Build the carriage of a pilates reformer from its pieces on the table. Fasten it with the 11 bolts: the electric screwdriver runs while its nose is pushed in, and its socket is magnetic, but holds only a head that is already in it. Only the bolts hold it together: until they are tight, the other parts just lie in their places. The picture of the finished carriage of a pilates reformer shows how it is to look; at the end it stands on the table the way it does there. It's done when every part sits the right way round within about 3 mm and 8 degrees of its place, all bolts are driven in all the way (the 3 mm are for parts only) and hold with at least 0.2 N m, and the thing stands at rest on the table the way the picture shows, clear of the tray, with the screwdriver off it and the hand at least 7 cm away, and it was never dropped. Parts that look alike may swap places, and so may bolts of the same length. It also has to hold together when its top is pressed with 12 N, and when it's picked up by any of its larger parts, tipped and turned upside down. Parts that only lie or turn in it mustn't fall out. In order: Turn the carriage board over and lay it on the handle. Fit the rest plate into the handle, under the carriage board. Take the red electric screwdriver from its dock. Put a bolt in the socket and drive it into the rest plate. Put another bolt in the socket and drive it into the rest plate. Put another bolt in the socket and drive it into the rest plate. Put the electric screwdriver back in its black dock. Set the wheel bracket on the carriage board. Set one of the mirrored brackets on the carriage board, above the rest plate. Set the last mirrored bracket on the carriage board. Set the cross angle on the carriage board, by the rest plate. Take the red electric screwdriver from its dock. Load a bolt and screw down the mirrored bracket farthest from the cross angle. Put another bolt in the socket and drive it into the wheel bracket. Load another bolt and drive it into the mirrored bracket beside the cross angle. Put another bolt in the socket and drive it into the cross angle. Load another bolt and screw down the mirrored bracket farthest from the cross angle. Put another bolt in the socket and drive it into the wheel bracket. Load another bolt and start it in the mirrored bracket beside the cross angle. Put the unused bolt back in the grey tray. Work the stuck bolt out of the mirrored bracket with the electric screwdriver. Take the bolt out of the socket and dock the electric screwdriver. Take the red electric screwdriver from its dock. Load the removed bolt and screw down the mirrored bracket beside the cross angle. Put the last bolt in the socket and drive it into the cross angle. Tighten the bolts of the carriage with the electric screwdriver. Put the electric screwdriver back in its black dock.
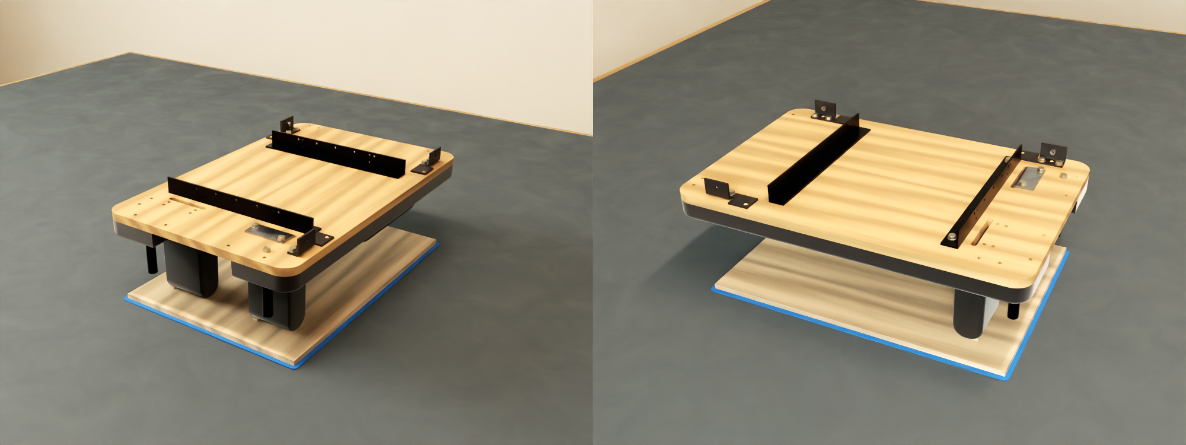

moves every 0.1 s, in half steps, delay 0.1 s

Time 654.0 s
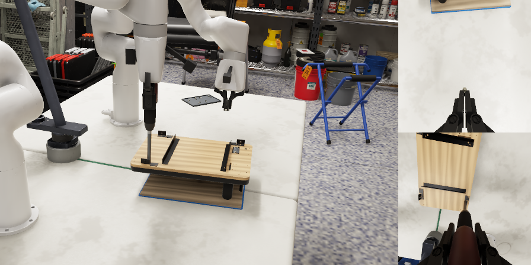C524 R473586486500600501500501400034e368519469 L528624583488591459404499527002e446512604

R497512498 L468484394453512517500
L472482396453510517500
L470482395454510520500e560514557
L469482397454510520500
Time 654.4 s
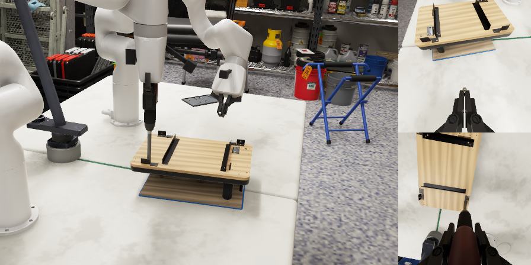C524 R473586486500600501500501400034e368519469 L522620558472567431407499537002e456513615

R496510500 L464482397456512521500
R496506500 L468480399456512521500e583542556
R496502500 L469480402458512522500
R496500500 L473486411463510520500
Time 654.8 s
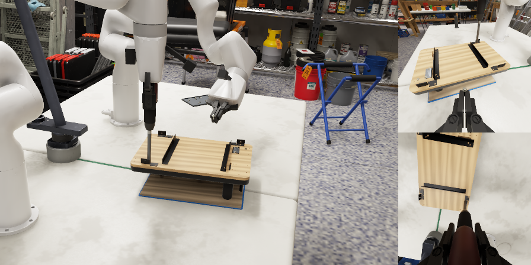C524 R473585486500600501500501400034e368519469 L515616536456537418412499547002e473522627

R497500501 L481490432471506515500e569552525
R498500499 L487492451480504511500
L493494468486502508500
hold
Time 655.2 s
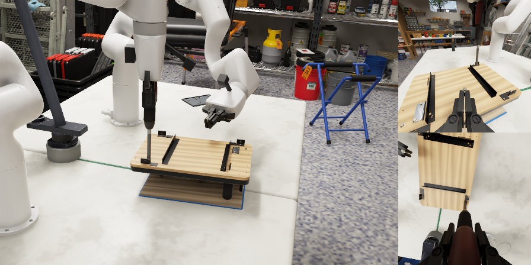C524 R473585486500600501500501400034e367519469 L512614525451520415414499550002e484531631

L499500497
hold
hold
hold
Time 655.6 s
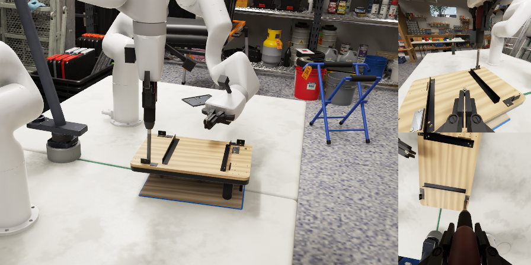C524 R473585486500600501500501400034e367519469 L512614524450518415414500550002e485531631

hold
hold
hold
hold
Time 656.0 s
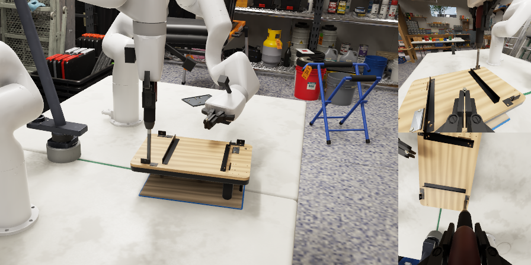C524 R473585486500600501500501400034e367519469 L512614524450518415414500550002e485531631

hold
hold
hold
hold
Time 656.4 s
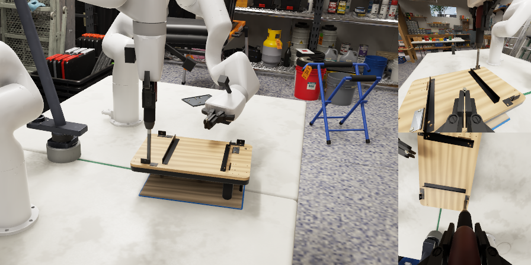C524 R473585486500600501500501400034e367519469 L512614524450518415414500550002e485531631

hold
hold
hold
hold
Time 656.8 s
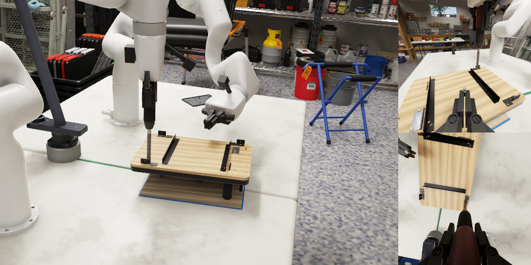C524 R473585486500600501500501400034e367519469 L512614524450518415414500550002e485531631

hold
hold
hold
hold
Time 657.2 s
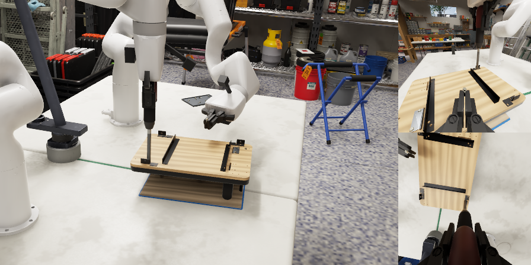C524 R473585486500600501500501400034e367519469 L512614524450518415414500550002e485531631

hold
hold
hold
hold
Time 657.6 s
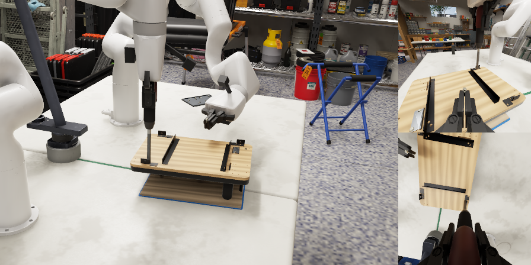C524 R473585486500600501500501400034e367519469 L512614524450518415414500550002e485531631

hold
hold
hold
hold
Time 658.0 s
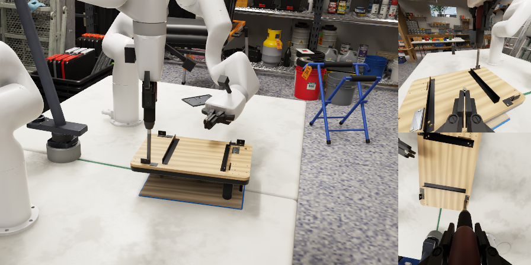C524 R473585486500600501500501400034e367519469 L512614524450518415414500550002e485531631

hold
hold
hold
hold
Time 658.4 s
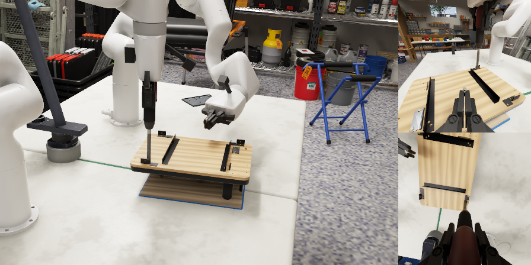C524 R473585486500600501500501400034e367519469 L512614524450518415414500550002e485531631

hold
hold
hold
hold
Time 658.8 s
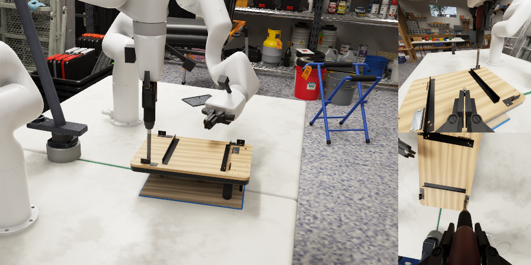C524 R473585486500600501500501400034e367519469 L512614524450518415414500550002e485531631

hold
hold
hold
hold
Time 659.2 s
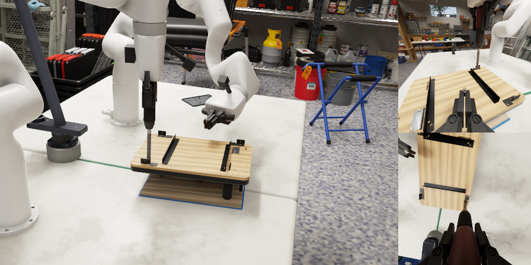C524 R473585486500600501500501400034e368519469 L512614524450518415414500550002e485531631

hold
hold
hold
hold
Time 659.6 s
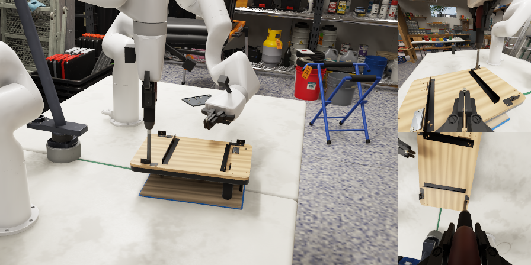C524 R473585486500600501500501400034e368519469 L512614524450518415414500550002e485531631

hold
hold
hold
hold
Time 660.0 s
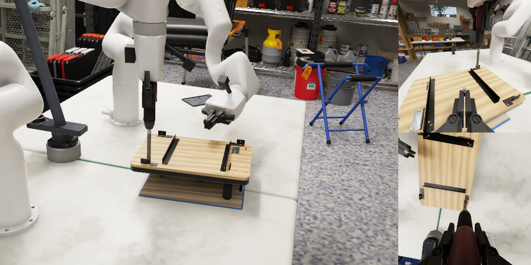C524 R473585486500600501500501400034e368519469 L512614524450518415414500550002e485531631

hold
hold
hold
hold
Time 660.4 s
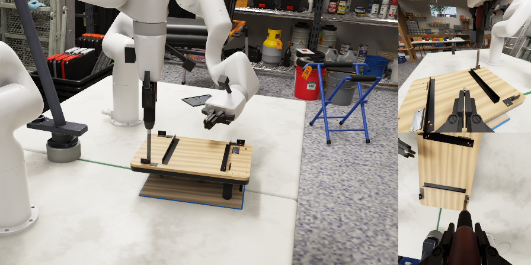C524 R473585486500600501500501400034e368519469 L512614524450518415414500550002e485531631

hold
R500500500
R500498500 L499504495
R500494500 L497508489
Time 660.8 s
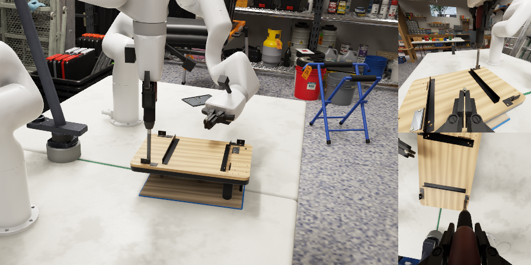C524 R473585486500600501500501400034e368519469 L512614524450518415414500550002e485532631

R500488500 L491508483
R500480500 L491508479
R500472500 L486508476e510504487
R504468505 L490508478
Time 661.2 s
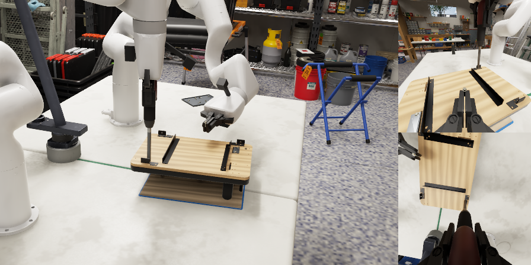C524 R472582486499600501500501400034e368519469 L510616520450518415414500551002e487533629

R511466509 L493506484
R523462520 L493504489
R537462532
R551464543499500497500 L498500499
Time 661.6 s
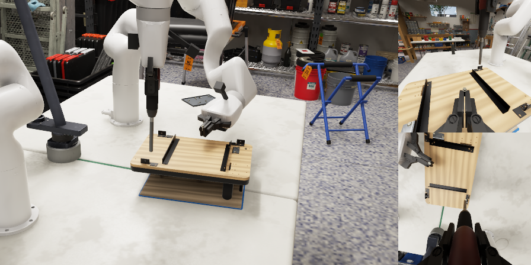C524 R477574490499600501500501400034e374516468 L508617517450518415414500550002e488534628

R566468554 L500500500
R575474563
R577478567
R575478563
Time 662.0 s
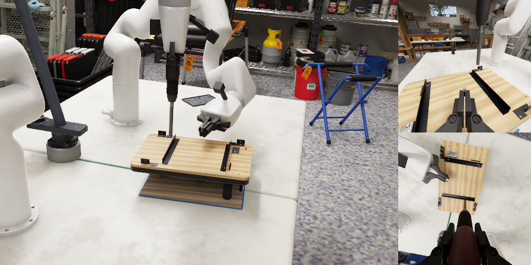C524 R490569500500600500500500400034e393512463 L508617517450518415414500550002e488534628

R569478557
R556480543500500496500
R541484533
R525490526
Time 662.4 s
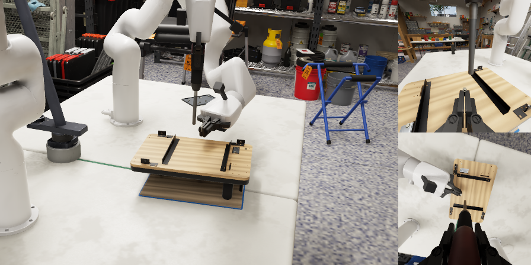C524 R503565512501600501500501400034e413513456 L508617517450518415414500550002e488534628

R512496511
hold
hold
hold
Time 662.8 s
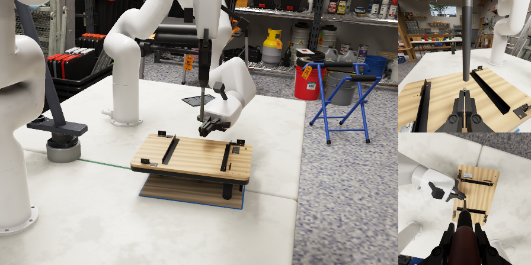C524 R505565514502600501500501400034e416514456 L508617517450518415414500550002e488534628

hold
hold
hold
R500498500
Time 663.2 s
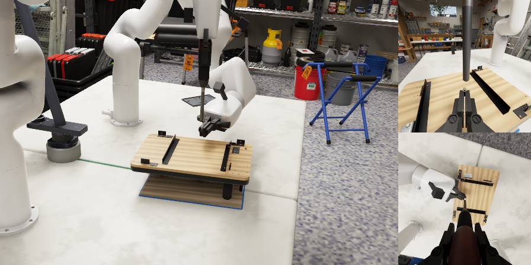C524 R505565514502600501500501400034e416514456 L508617517450518415414500550002e488534628

hold
hold
hold
hold
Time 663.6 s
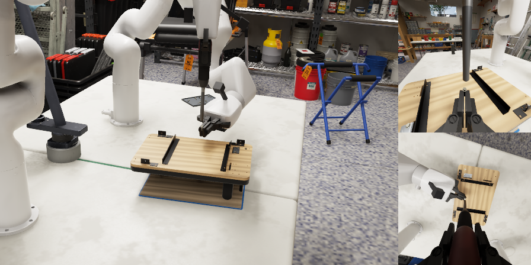C524 R505565514502600501500501400034e416514456 L508617517450518415414500550002e488534628

hold
hold
hold
hold
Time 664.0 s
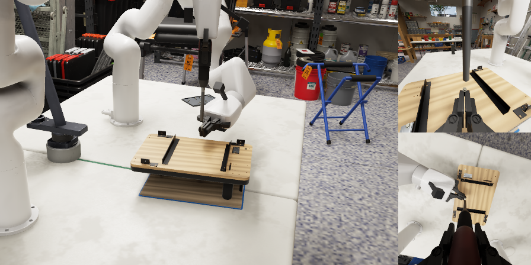C524 R505565514502600501500501400034e416514456 L508617517450518415414500550002e488534628

hold
hold
hold
hold
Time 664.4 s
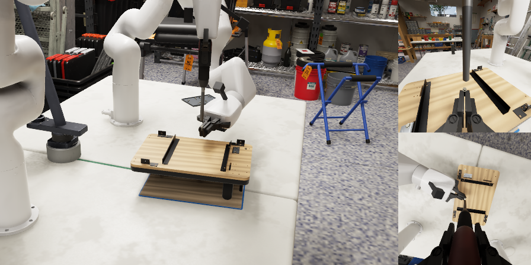C524 R505565514502600501500501400034e416514456 L508617517450518415414500550002e488534628

hold
hold
hold
hold
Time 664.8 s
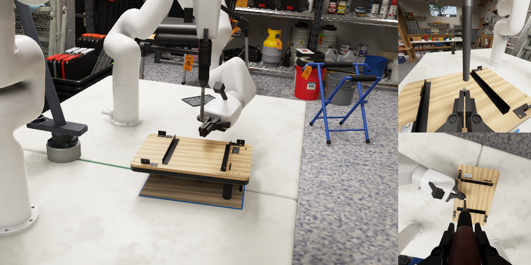C524 R505565514502600501500501400034e416514456 L508617517450518415414500550002e488534628

hold
hold
hold
hold
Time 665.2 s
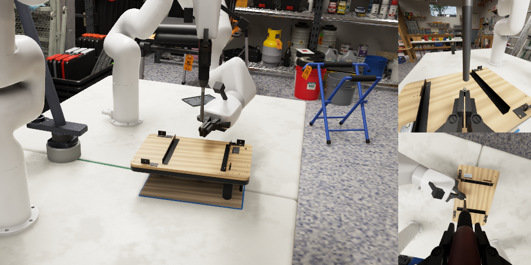C524 R505565514502600501500501400034e416514456 L508617517450518415414500550002e488534628

hold
hold
hold
hold
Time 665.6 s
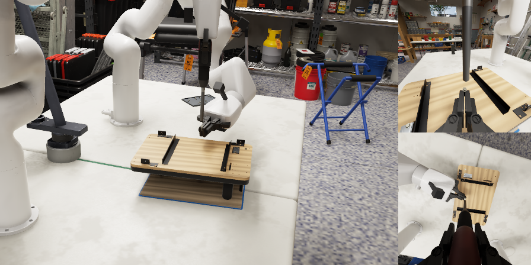C524 R505565514502600501500501400034e416514456 L508617517450518415414500550002e488534628

hold
hold
hold
hold
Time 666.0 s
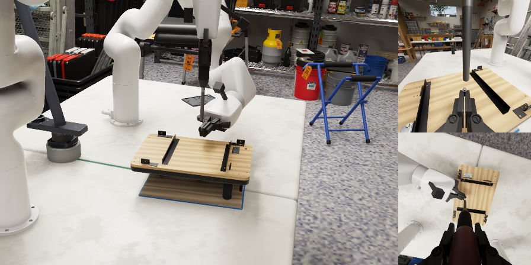C524 R505565514502600501500501400034e416514456 L508617517450518415414500550002e488534628

hold
hold
hold
hold
